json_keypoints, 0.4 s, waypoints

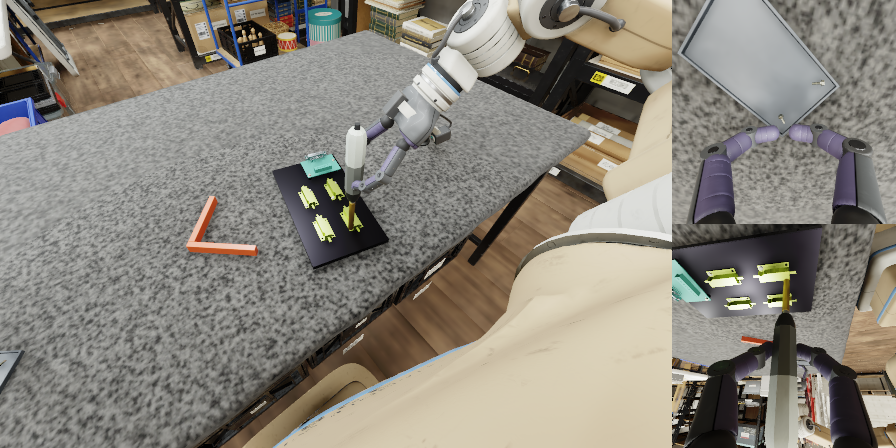R 347 -274 159, 24 58 -78, -92 39 0, 20, tips 0 -18 145, 0 18 145. L 473 295 25, 1 2 -100, 98 22 1, 9, tips 0 13 130, 0 -13 130. Base. Head -37 52. Camera 96 -46 466, 49 -37 -79, -60 -80 0
{"right": {"points": [318.2, -343.4, 252.3, 365.1, -281.7, 158.5, 328.5, -266.4, 158.7], "thumb": [0.0, -17.9, 145.5], "index": [0.0, 18.4, 145.2]}, "left": {"points": [472.2, 293.3, 144.7, 487.3, 298.4, 24.9, 458.6, 292.1, 24.6], "thumb": [0.0, 13.4, 129.6], "index": [0.0, -12.6, 130.1]}, "base": [0.0, 0.0, 0.000], "head": [-0.646, 0.907]}

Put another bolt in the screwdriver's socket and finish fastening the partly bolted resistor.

{"right": {"points": [317.9, -343.1, 248.7, 357.7, -278.8, 154.7, 334.6, -269.1, 154.9], "thumb": [0.0, 14.4, 128.2], "index": [0.0, -26.6, 115.2]}, "left": {"points": [472.3, 293.0, 144.8, 487.4, 298.2, 24.9, 458.7, 291.8, 24.6], "thumb": [0.0, 12.8, 129.4], "index": [0.0, -12.7, 130.1]}}
